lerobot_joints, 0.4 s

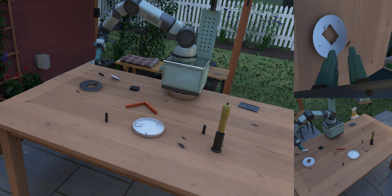R joints 76 60 -26 80 65 78 -57, 132 -566 170, 65 18 -74, 69 26 67, 22. Camera 1514 310 696, -84 -31 -44, -38 92 8
{"j1.pos": 75.6, "j2.pos": 60.4, "j3.pos": -26.4, "j4.pos": 79.7, "j5.pos": 64.9, "j6.pos": 78.3, "j7.pos": -57.5, "grip.pos": 23}

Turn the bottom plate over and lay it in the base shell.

{"j1.pos": 79.8, "j2.pos": 70.9, "j3.pos": -23.4, "j4.pos": 70.9, "j5.pos": 67.7, "j6.pos": 77.9, "j7.pos": -55.0, "grip.pos": 23}
